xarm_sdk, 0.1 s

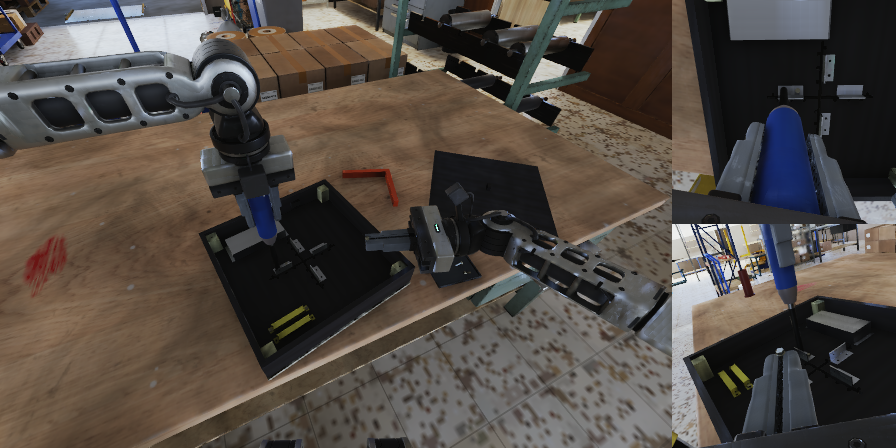R 419 -68 881, 0 99 -10, 100 0 0, 2. L 432 111 939, 0 0 -100, 34 -94 0, 31. Base. Head -1 48. Camera 118 -1 1267, 67 -1 -75, -1 -100 0
right.set_servo_cartesian([419.3, -68.2, 881.4, 179.2, -84.2, 90.8])
right.set_gripper_position(14)
left.set_servo_cartesian([431.7, 111.0, 939.2, -179.8, -0.1, 19.8])
left.set_gripper_position(243)
base.move(0.0, 0.0, 0.0)
head.move(-0.8, 48.2)

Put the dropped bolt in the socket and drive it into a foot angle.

right.set_servo_cartesian([419.8, -68.1, 881.0, 179.7, -84.2, 90.3])
right.set_gripper_position(0)
left.set_servo_cartesian([431.7, 111.6, 933.4, -179.8, -0.3, 19.7])
left.set_gripper_position(4)
base.move(-0.1, 0.1, 0.0)
